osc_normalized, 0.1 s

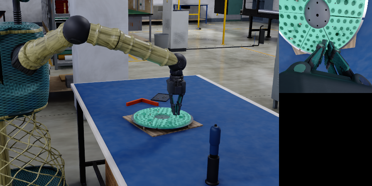R 705 -671 89, 0 0 -100, 96 -27 0, 6. Base. Camera -30 -2162 646, 33 90 -27, 94 -35 0

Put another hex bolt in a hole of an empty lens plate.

[-0.003, -0.011, -0.035, 0.004, 0.001, -0.035, 0.92, 0.000, 0.000, 0.000]
